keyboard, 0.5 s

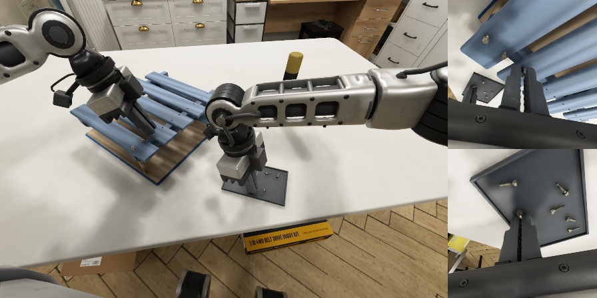R 65 388 225, 29 94 -16, 49 0 87, 2. L -171 295 323, 36 93 2, -7 1 100, 6. Base. Head 11 49. Camera 407, 0 75 66, 100 0 0

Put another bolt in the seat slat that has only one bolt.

R> a7 r30 w25 i6 q5 j13 x2 L> f4 z15
